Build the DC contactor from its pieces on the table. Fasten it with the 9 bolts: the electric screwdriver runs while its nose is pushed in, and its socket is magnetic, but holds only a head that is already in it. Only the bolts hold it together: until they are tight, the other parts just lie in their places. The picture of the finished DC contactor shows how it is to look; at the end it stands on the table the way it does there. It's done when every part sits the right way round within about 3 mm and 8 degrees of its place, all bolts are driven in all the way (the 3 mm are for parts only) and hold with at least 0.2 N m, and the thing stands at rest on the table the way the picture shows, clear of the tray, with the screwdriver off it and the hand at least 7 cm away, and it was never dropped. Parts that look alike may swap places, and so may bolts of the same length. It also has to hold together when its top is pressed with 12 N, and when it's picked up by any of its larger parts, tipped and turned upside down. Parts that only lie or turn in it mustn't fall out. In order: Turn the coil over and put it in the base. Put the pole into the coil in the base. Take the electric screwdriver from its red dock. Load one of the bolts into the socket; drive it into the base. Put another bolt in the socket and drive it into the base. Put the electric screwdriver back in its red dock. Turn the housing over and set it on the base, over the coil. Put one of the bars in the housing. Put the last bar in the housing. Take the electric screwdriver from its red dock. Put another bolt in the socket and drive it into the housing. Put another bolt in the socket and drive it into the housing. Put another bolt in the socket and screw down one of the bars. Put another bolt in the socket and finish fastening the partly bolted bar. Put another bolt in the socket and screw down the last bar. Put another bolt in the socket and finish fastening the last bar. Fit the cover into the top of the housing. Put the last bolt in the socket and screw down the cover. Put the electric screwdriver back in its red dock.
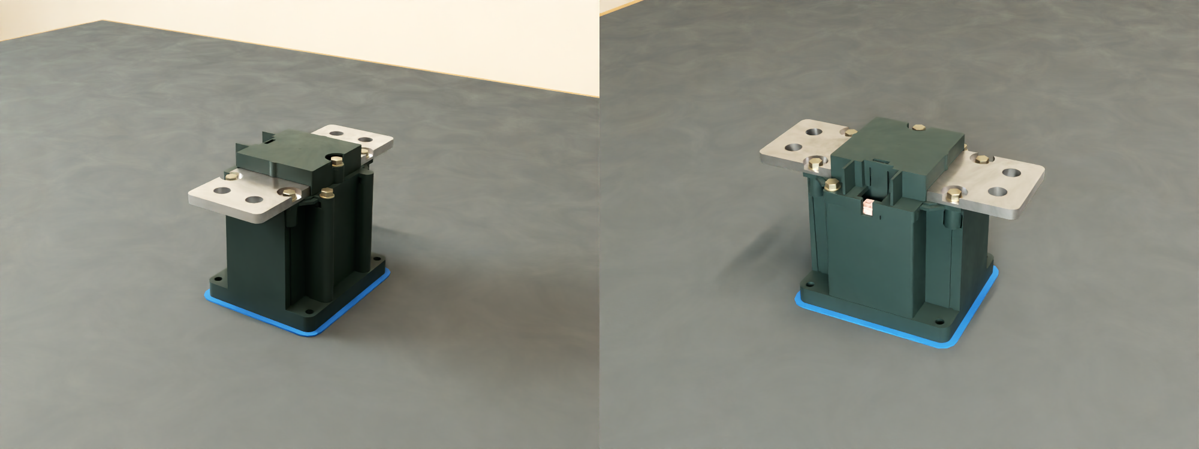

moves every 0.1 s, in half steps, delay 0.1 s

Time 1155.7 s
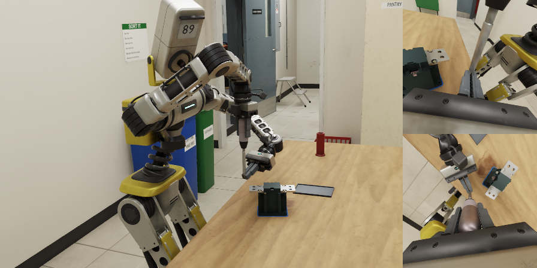C514 R534599632499600500558500418035e509523568 L534640631435539435429500571003e541593729

hold
hold
hold
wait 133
L500500500496500504500
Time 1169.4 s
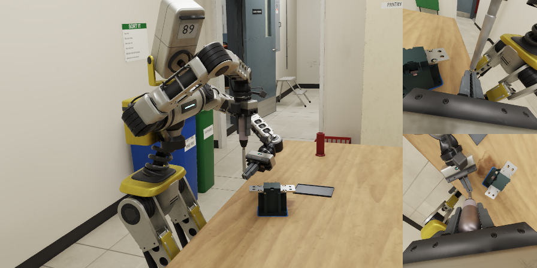C514 R534598632499600500558500418035e508522568 L534640631435539435429500570003e541593729

L499500499491500508500
L497500497490500512500
L497500497488500514500
L499500499485500513500
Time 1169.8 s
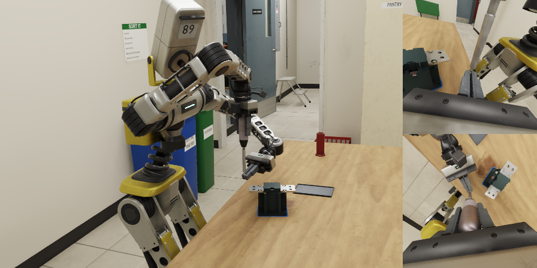C514 R534598632499600500558500418035e508522568 L534640631433532433429500570003e541595728

L499500499485500513500
L499500499488500514500
L497500500491500511500
L499500499494500505500
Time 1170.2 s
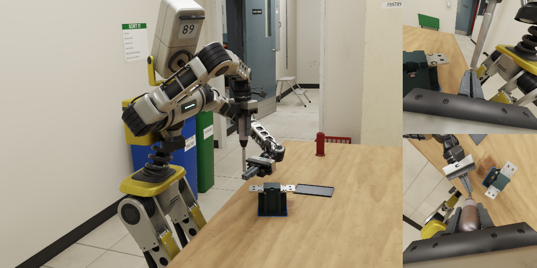C514 R534598632499600500558500418035e508522568 L533640631431518430429500570003e540599726

L500500500
hold
hold
hold
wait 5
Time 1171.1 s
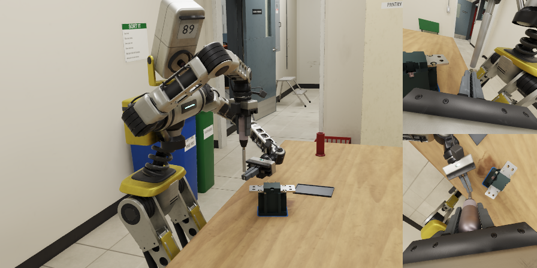C514 R534598632499600500558500418035e508522568 L533640631430515430429500570003e539600726

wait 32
R500502500
R500506500
R499508499
R499508499
R500508500
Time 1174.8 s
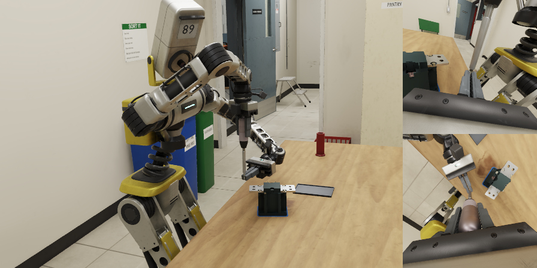C514 R534599632499600500558500418035e509523568 L533640631430515430429500570003e539600726

R499508501
R499506501e498496504
R500508500 L499496499499500501500
R500508500
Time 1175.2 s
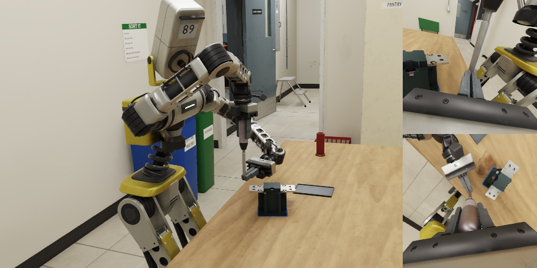C514 R534600632499600500558500418035e509523568 L533641631430515430429500570003e539600726

R500510500
R500510500 L500496500
hold
hold
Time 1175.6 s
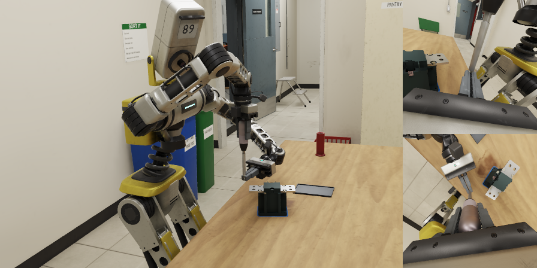C514 R534601632499600500558500418034e509523568 L533640631430515430429500570003e539600726

R500506500
R500506500
hold
R500500500
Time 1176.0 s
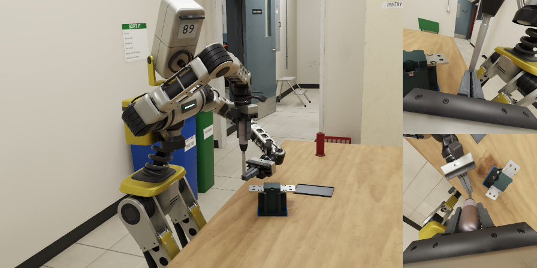C514 R534602632499600500558500418035e509523568 L533641631430515430429500571004e539600726

R500496500
R500494500
hold
R500500500
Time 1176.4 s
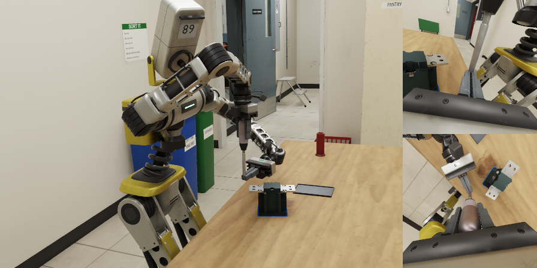C514 R534601632499600500558500418035e509523568 L533640631430514430429500571003e539600726

L500500500
hold
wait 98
L500500500500500500514
L500500500500500500510
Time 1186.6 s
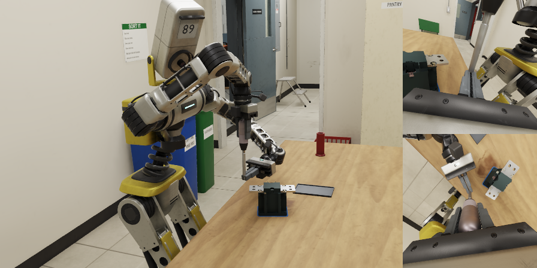C514 R534601632499600500558500418035e509523568 L533640631430514430429500571003e539600726

R500498500
R500488500 L507498507
R501478499 L516496518
R506474489 L517496531
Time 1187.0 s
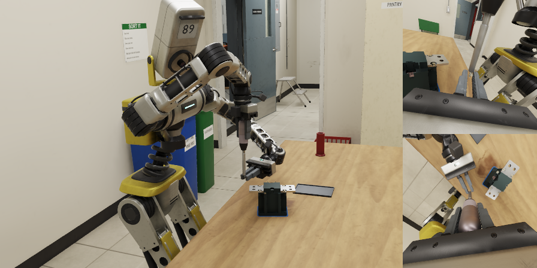C514 R534600632499600500558500418035e509523568 L534640631430514430429500571013e539600726

R514474477 L511496542
R528478453 L492496559
R538484432 L473498574
R546490420501500499500 L463500572
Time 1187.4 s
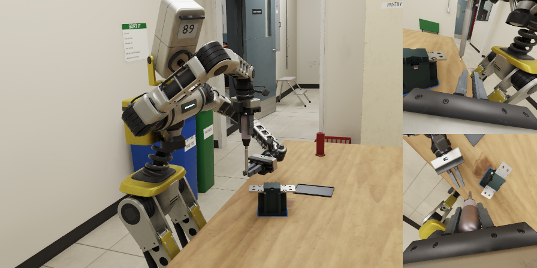C514 R537595626499600500558500418035e507522563 L535639640430515430429500570013e538595730

R549492414 L465502562
R548496416 L474502546
R546498423 L483500529
R538504435500500497500 L492500512
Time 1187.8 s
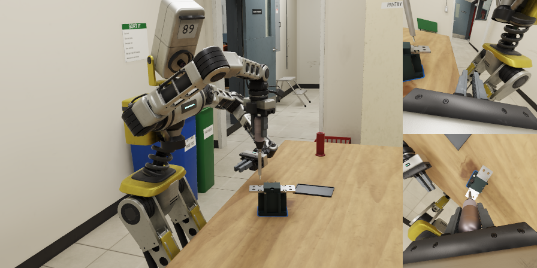C514 R547594609500600501558501418035e506525551 L528639653431515430429500570013e533586738

R531506450e494508478
R518512470
R509512489
R501512499
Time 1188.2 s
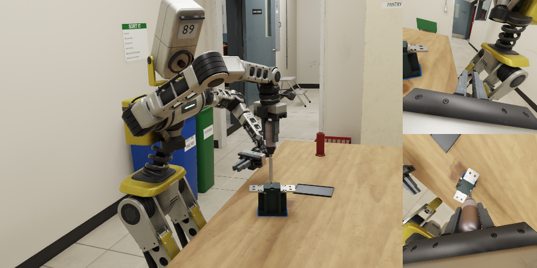C514 R554596598501600501558500418035e505527546 L527639655430514430429500570013e533585738

R500510500
R499506501
hold
L499500501
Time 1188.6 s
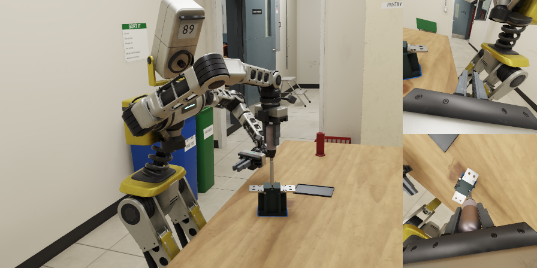C514 R554598597501600501558500418035e505529546 L527639655430514430429500571013e533585738

R500498500
hold
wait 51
R500500500
R500502500
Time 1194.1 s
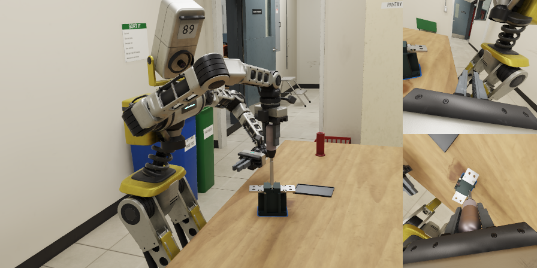C514 R554598598501600501558500418035e505529546 L527639655430514430429500571013e533585738

hold
R499500501
R499502501
hold
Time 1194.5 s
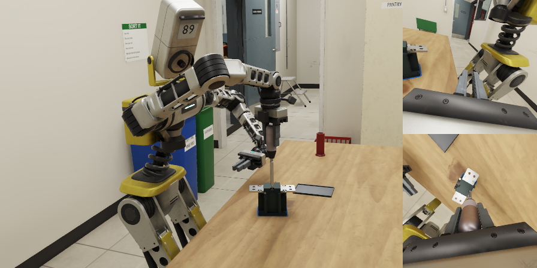C514 R554599598501600501558500418035e505529546 L527639655430514430429500571013e533585738

R500502500
hold
R500500500
hold
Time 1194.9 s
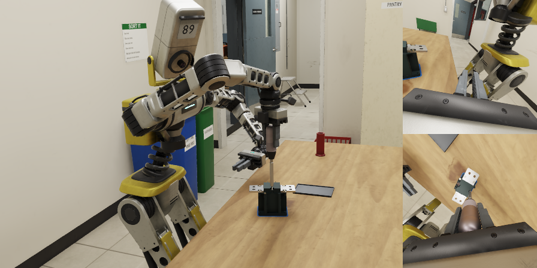C514 R554600598501600501558500418035e506529545 L527639655430514430429500571013e533585738

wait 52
R500500500
R500504500
R499508499
R499512499
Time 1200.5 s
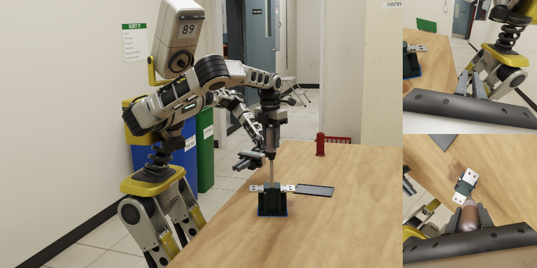C514 R554601598501600501558500418035e506529545 L527639655430514430429500571013e533585738

R499512499
R500510500
R500512500
hold
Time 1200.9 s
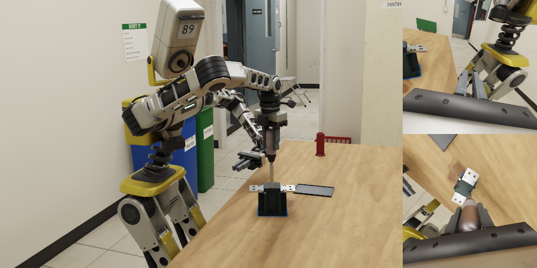C514 R554602597501600501558500418035e506530545 L527639655430515430429500571013e533585738

hold
R500508500
R500510500
hold
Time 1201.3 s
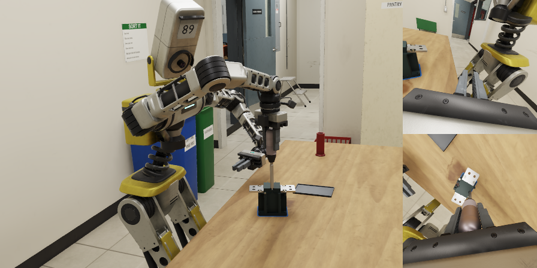C514 R554602598501600501558500418035e506530545 L527639655430515430429500571013e533585738

hold
hold
hold
R500510500
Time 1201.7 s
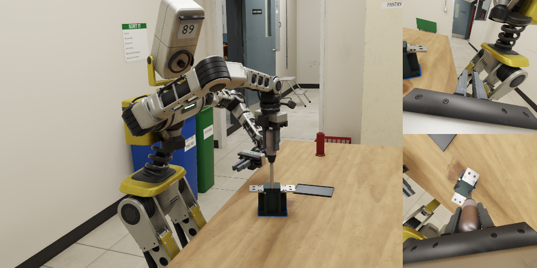C514 R554603598501600501558500418035e506530545 L527639655430514430429500571013e533585738

hold
hold
hold
R500510500
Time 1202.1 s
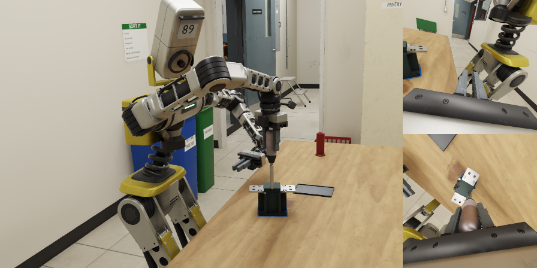C514 R554603598501600501558500418035e506531545 L527639655430515430429500571013e533585738

hold
hold
hold
hold
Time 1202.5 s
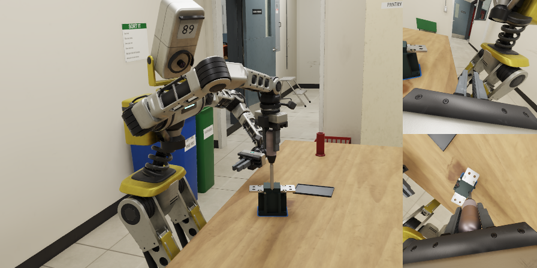C514 R554603598501600501558500418035e506531545 L527639655430515430429500571013e533585738

R500510500
hold
hold
hold
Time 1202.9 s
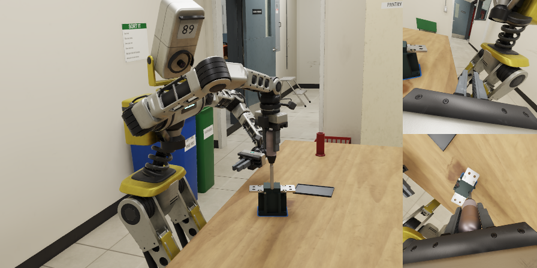C514 R554603598501600501558500418035e507531545 L527639655430515430429500571013e533585738

R500510500
hold
hold
R500510500
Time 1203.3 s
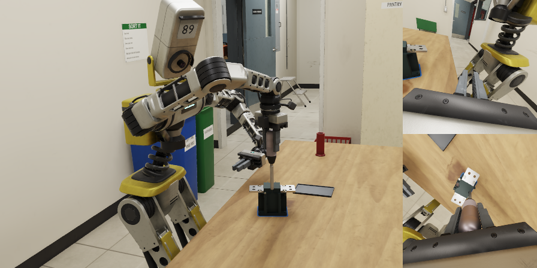C514 R554604598501600501558500418035e507531545 L527639655430515430429500571013e533585738

hold
R500510500
hold
hold
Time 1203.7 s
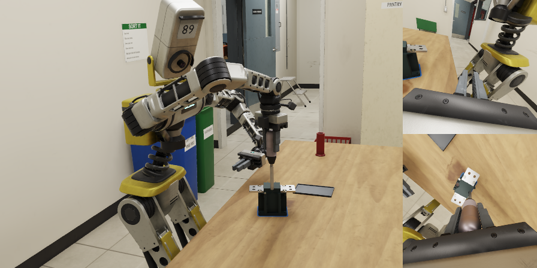C514 R554604598501600501558500418035e507531545 L527639655430515430429500571013e533585738

hold
hold
hold
hold
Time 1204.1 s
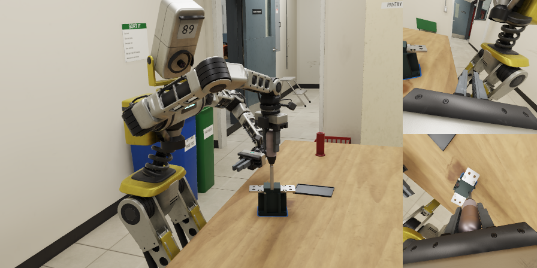C514 R554604598501600501558500419034e507531545 L527639655430515430429500571013e533585738

hold
hold
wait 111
L501500499
R500498500 L508494500
